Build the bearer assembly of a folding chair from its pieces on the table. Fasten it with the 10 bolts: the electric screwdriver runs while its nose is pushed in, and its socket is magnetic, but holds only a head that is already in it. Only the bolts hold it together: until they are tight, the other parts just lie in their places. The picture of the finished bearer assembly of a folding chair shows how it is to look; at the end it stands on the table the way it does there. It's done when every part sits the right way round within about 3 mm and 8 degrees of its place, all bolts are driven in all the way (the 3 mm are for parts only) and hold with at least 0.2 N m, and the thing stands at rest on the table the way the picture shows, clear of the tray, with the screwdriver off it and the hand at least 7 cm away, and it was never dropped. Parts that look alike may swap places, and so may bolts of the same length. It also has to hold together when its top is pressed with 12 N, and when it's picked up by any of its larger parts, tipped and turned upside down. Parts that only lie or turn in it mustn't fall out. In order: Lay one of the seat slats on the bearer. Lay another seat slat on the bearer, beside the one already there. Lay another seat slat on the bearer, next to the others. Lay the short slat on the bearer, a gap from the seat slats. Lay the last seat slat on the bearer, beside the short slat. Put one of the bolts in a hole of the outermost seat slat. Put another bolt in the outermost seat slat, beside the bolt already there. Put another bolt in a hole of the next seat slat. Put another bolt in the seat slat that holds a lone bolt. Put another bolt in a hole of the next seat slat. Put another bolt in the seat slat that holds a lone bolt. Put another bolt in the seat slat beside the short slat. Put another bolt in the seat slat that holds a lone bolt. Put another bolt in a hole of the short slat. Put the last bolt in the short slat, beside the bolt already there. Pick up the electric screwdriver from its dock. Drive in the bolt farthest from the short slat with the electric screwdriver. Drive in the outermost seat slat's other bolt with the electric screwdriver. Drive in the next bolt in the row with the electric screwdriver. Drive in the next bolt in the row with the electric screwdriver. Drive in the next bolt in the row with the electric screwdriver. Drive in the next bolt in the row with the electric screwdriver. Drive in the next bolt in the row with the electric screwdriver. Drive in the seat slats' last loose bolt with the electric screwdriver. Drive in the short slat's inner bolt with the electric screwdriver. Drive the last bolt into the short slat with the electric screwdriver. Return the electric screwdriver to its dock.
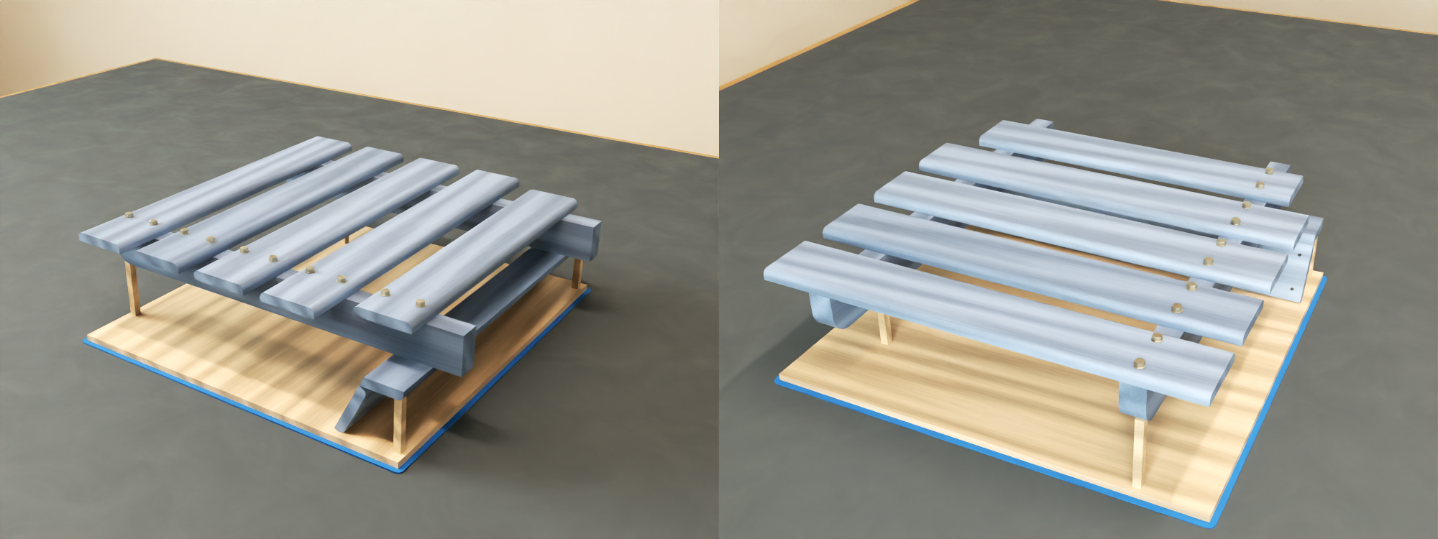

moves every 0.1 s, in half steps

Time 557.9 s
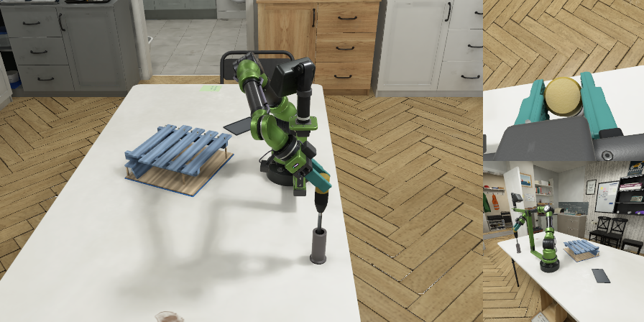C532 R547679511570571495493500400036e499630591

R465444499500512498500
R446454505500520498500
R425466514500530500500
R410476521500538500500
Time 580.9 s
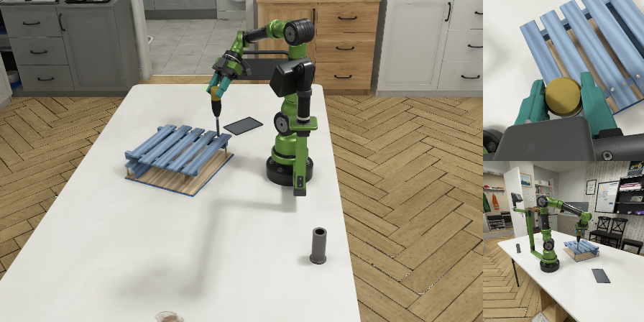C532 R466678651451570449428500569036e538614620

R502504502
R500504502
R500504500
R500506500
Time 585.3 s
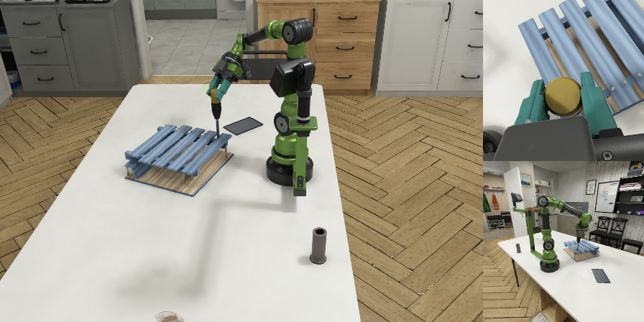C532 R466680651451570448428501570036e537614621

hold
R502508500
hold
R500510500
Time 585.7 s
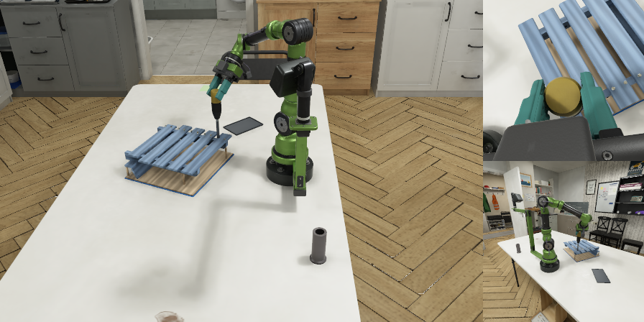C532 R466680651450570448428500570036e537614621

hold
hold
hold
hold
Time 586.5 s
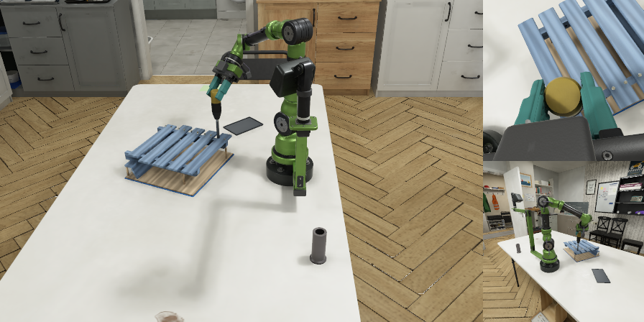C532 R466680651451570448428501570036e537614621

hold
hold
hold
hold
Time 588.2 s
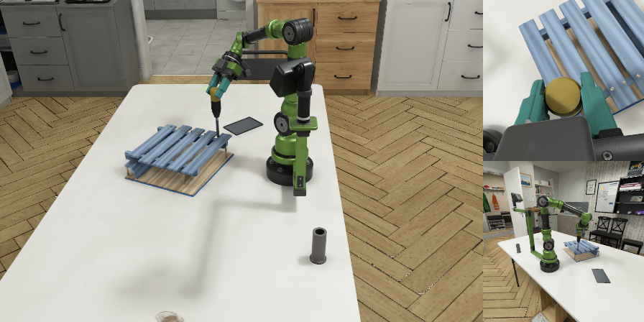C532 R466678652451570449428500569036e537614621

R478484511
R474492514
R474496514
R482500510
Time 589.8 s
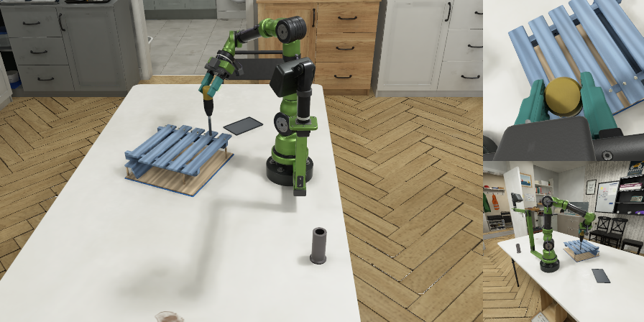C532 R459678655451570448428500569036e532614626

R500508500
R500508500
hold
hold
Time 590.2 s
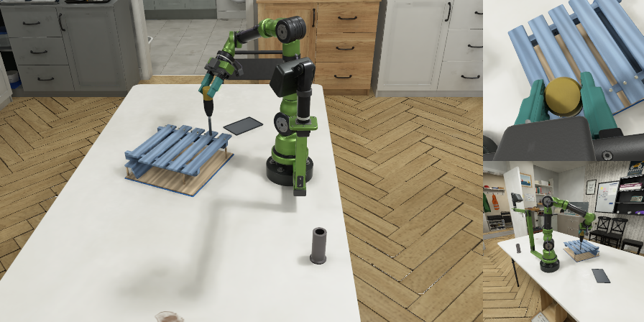C532 R459679655451570448428501569036e532614626

hold
hold
hold
hold
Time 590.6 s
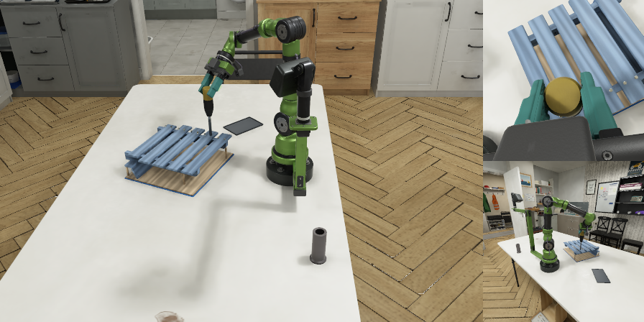C532 R459679655451570448428501569036e532614626

hold
hold
hold
R500510500
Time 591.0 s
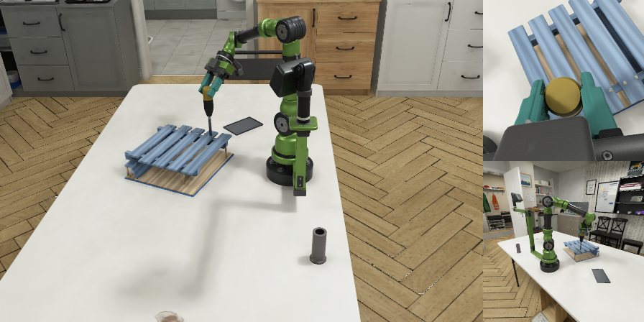C532 R459679655451570448428501569036e532614626

R500512500
R502512500
hold
hold
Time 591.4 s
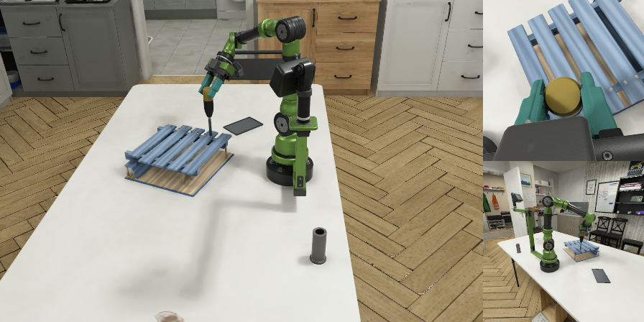C532 R459680655450570448428500570036e532614626

hold
hold
hold
hold
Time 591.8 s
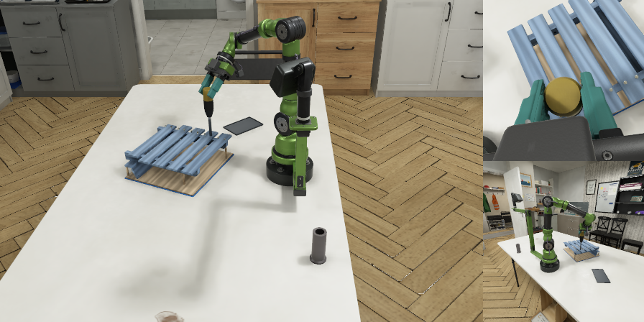C532 R459680655450570448428500570036e532614626

hold
hold
hold
hold
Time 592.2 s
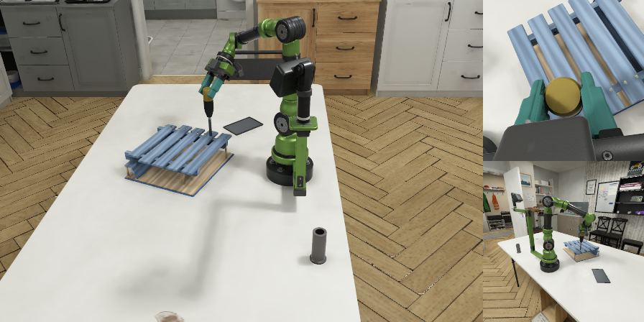C532 R459680655450570448428500570036e532614626

R502510500
hold
R500510500
hold
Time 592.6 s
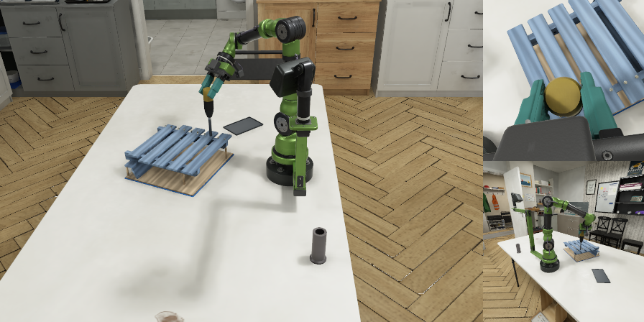C532 R459680655450570448428500570036e532614626

hold
hold
hold
hold
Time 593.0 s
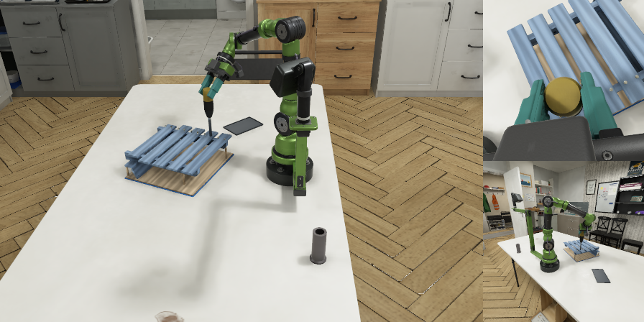C532 R459680655451570448428501570036e532614626

hold
hold
hold
R500510500
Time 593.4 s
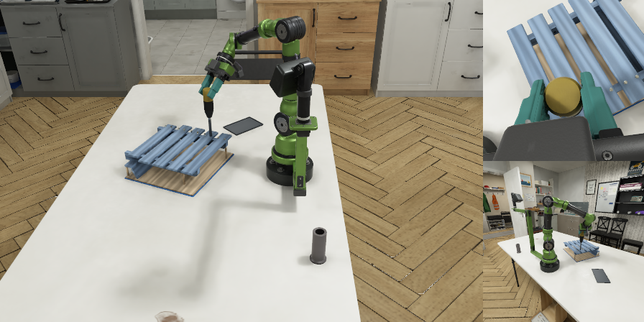C532 R459680655451570448428501570036e532614626

hold
hold
hold
R502508500
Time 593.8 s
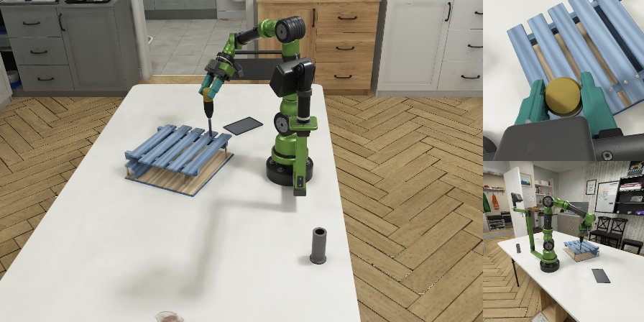C532 R459680655451570448428501570036e532614627

hold
hold
hold
R500510500
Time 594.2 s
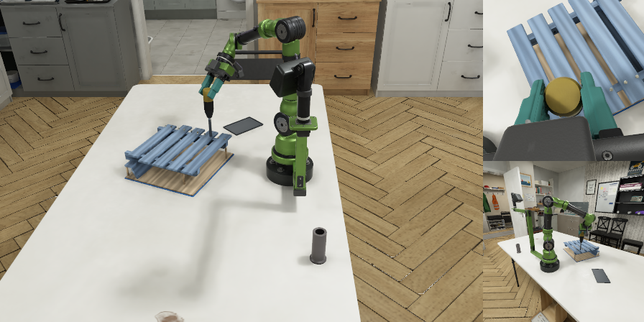C532 R459680655450570448428500570036e532614626

hold
hold
R502508500
hold
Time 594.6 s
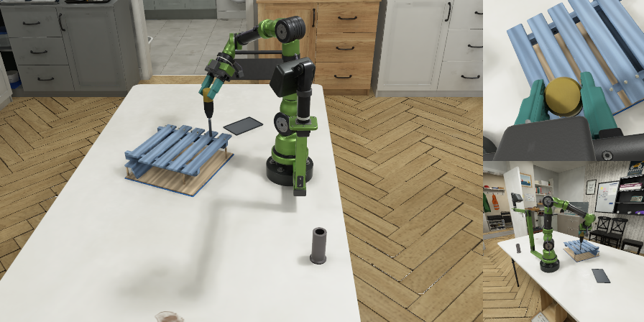C532 R459680655450570448428500569036e532614627

hold
hold
hold
hold
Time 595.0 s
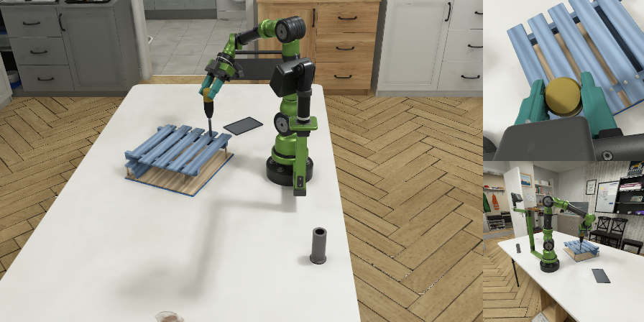C532 R459680655450570448428500569036e532614627

hold
hold
R500510500
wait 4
R502508500
R500502500
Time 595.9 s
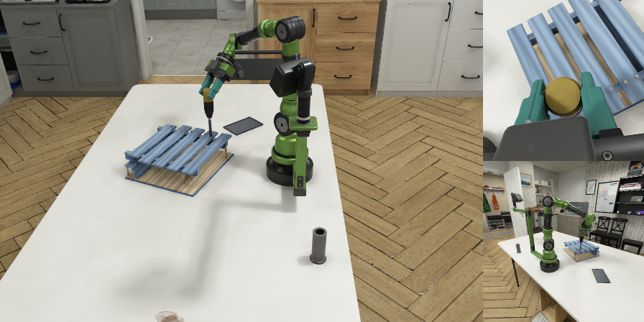C532 R459680655450570448428500570036e532614627

R500494498
R498488498
R496486501
R489482506
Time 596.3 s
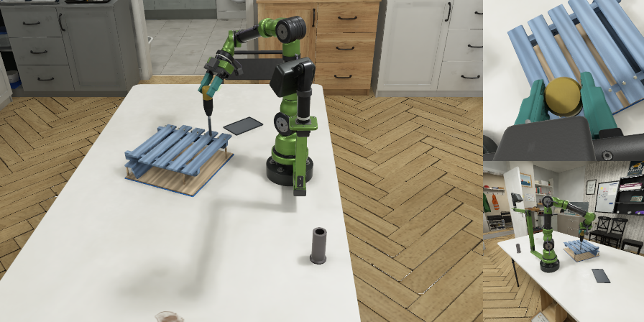C532 R458678655451571449428500569036e532614626

R484486510
R478490511
R478494511
R483498508
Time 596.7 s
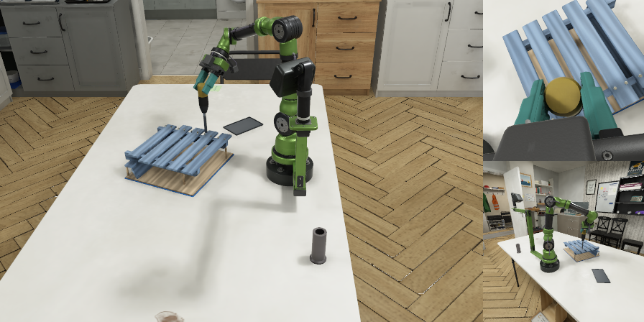C532 R454676657451570449428500569036e529614629

R489502504
hold
R500502500
R500504502
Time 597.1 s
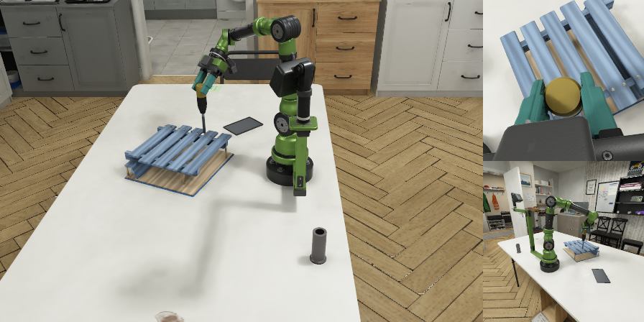C532 R453677657451570449428500569036e528614630

R500506502
R502506500
R502504500
R500504502
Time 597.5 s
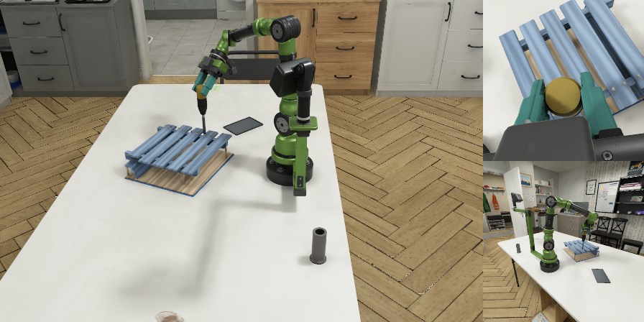C532 R453678657451570449428500569036e528614630

R500504502
R500506502
hold
R502506502
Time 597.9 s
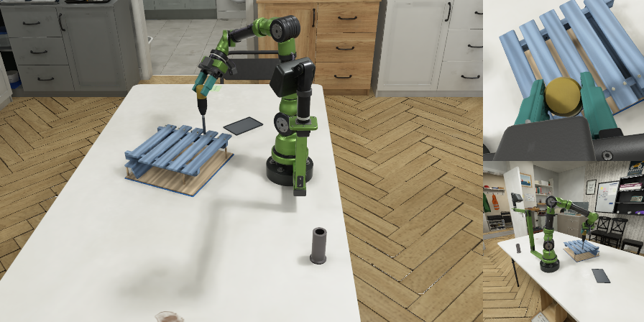C532 R453678658451570448428500569036e528614630

R502506500
R502508500
hold
hold
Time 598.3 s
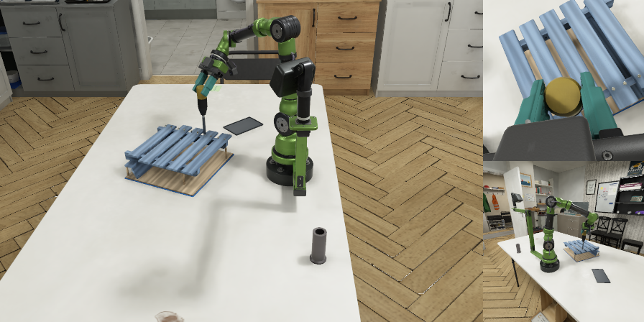C532 R453679658450570448428500569036e528614630

hold
hold
hold
hold
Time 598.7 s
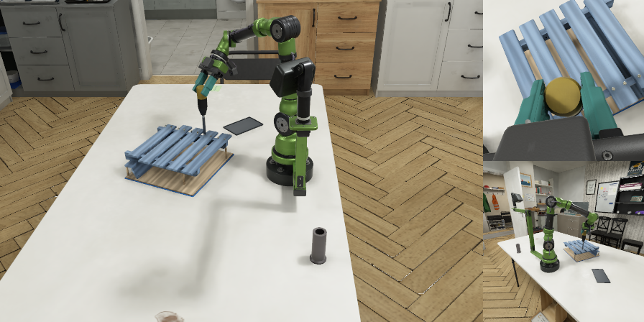C532 R453679658450570448428500569036e528614630

hold
hold
R500506500
R500510500
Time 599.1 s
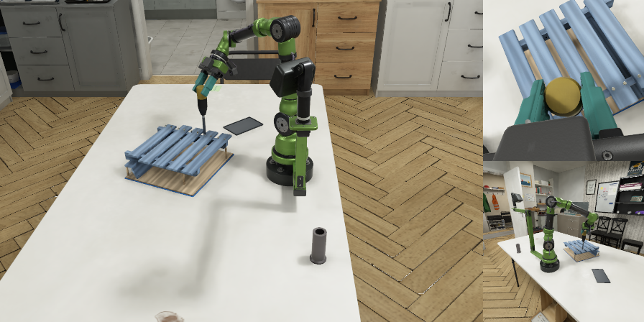C532 R453679658450570448428500570036e528614630

R500512502
hold
R500510500
R500510500
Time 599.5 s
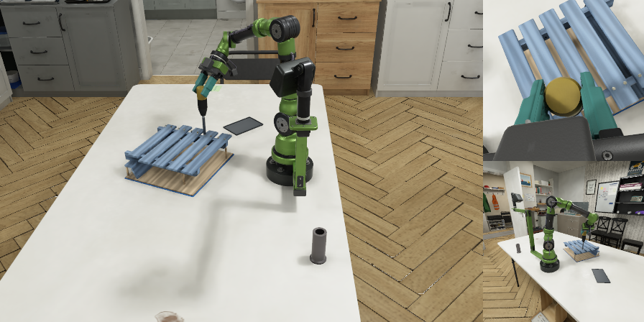C532 R453680658450570448428500570036e528614630

hold
hold
hold
R502510500
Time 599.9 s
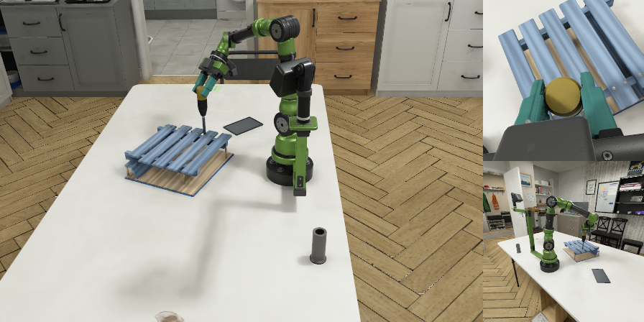C532 R453680658450570448428501570036e528614630

hold
hold
hold
hold
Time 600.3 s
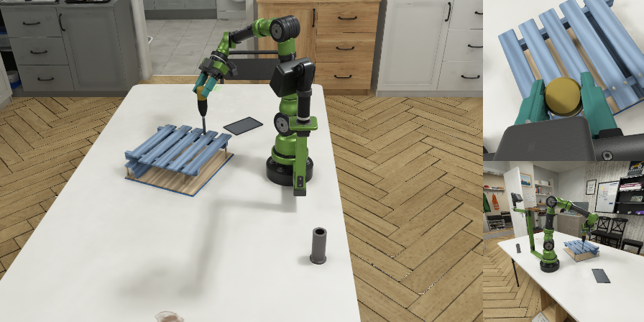C532 R453680658450570448428500570036e528614630

hold
hold
R500510500
hold
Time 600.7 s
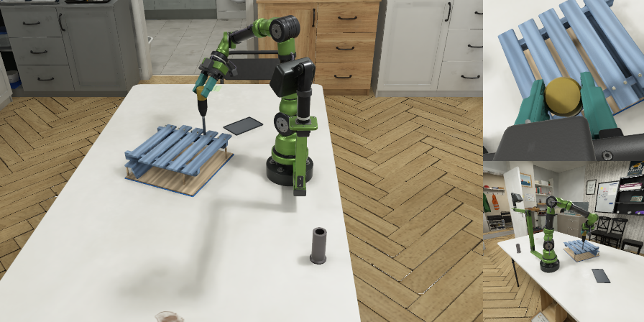C532 R453680658450570448428500570036e528614630

hold
hold
hold
R500510500
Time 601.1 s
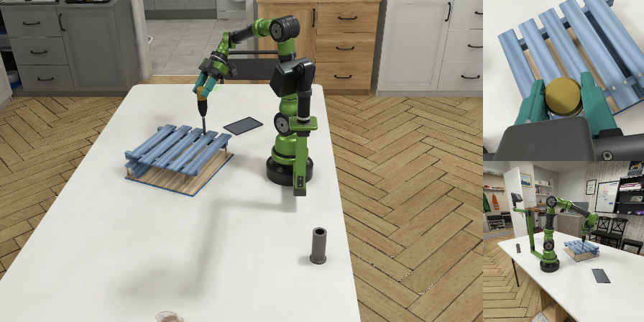C532 R453680658450570448428500570036e528614630

hold
hold
hold
hold
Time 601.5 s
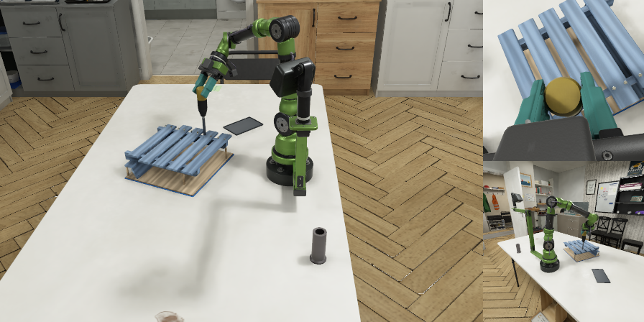C532 R453680658450570448428501570036e527614631

hold
hold
hold
hold
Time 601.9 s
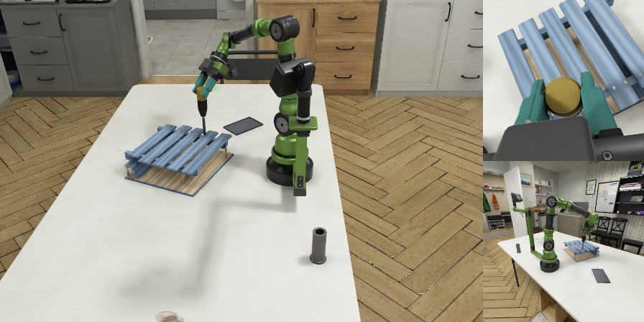C532 R453680658451570448428501570036e527614631

hold
hold
hold
R502510500
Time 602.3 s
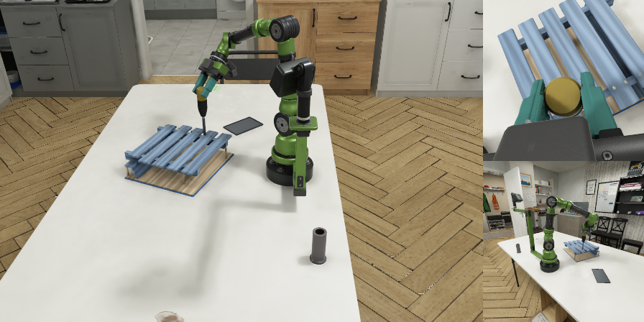C532 R453680658451570448428501570036e527614631

hold
hold
hold
hold
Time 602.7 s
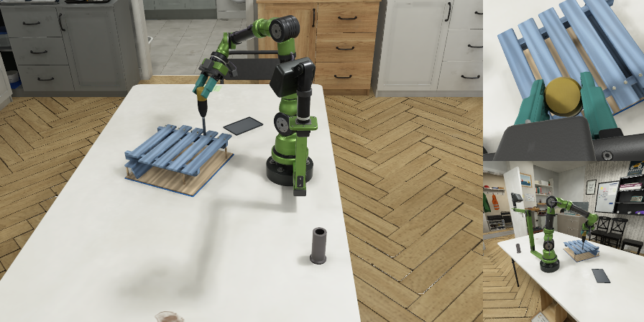C532 R453681658450570448428500570036e528614631

hold
hold
R500510500
hold
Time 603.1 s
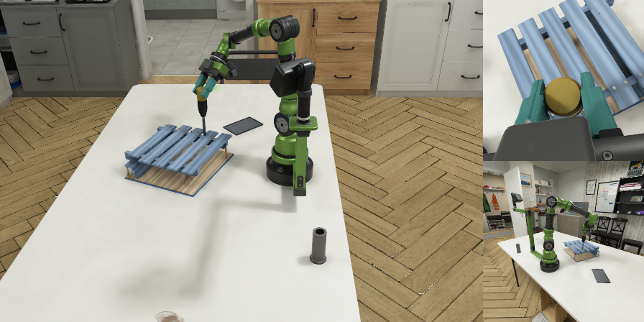C532 R453681658450570448428500569036e527614631

hold
hold
hold
hold
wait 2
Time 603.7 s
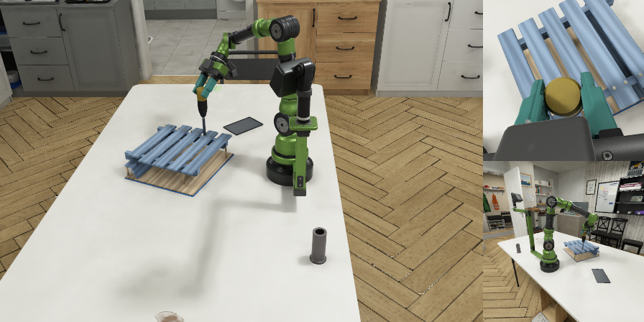C532 R453681658450570448428500570036e528614631

hold
hold
R500504498
R500496498
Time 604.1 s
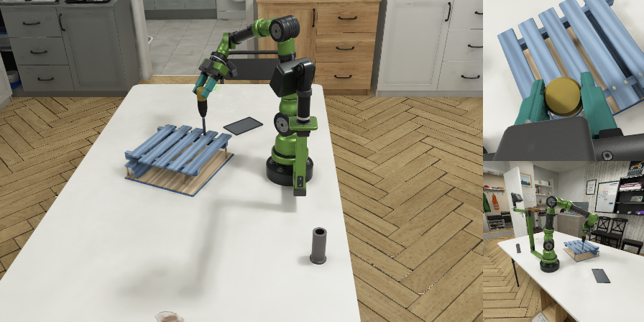C532 R453680658450570448428500570036e528614630

R498490498
R496486501
R489482504
R480484510
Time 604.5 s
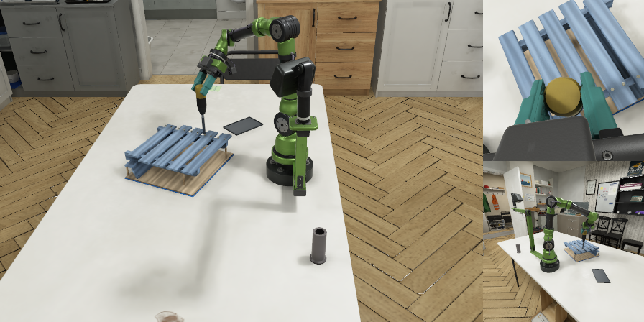C532 R452678658451571449428500569036e528614630

R474490512
R472496512
R478500511
R485500507
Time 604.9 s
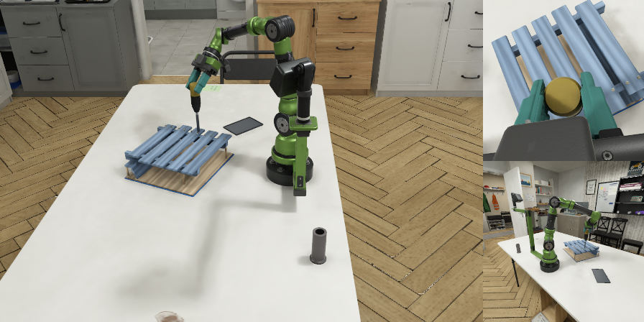C532 R446677660451570449428500569036e524615634

R495502503
hold
R502502502
R502504502
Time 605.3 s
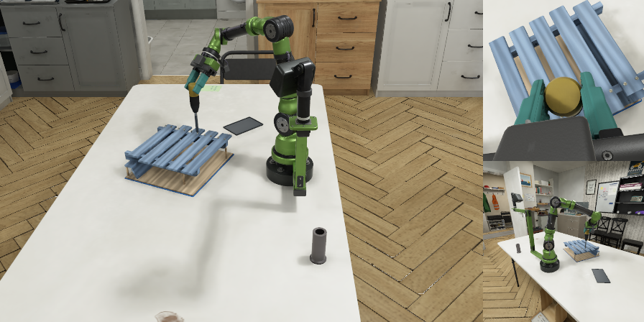C532 R446678661451570449428500569036e523615634

R500506500
R500506500
R500508500
R500508500
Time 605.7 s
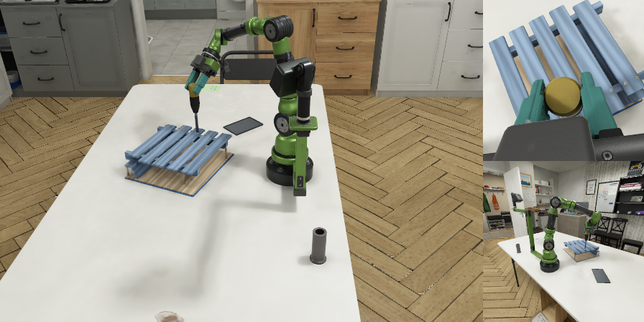C532 R446678661451570449428500569036e523615634

R500508500
R500508500
R500510500
hold
R500510500
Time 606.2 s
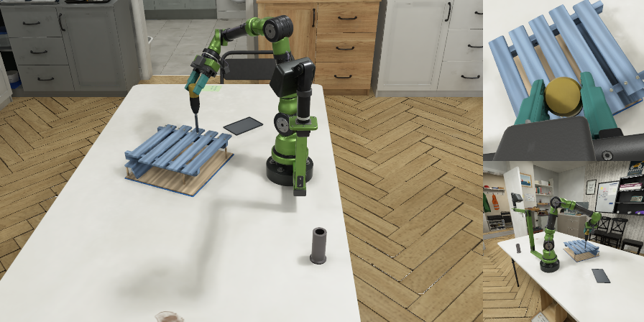C532 R446678661451570448428501569036e523615635

hold
R502510500
hold
hold
hold
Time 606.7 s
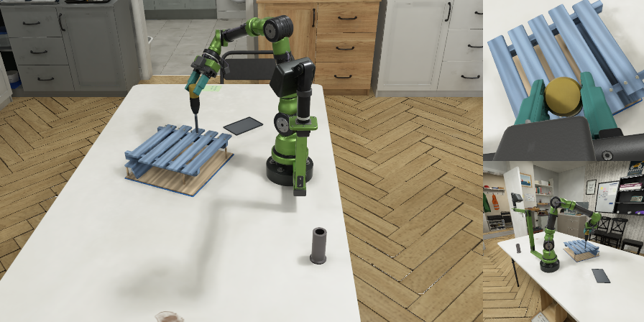C532 R446679661450570449428500570036e523615635

hold
hold
hold
R500508500
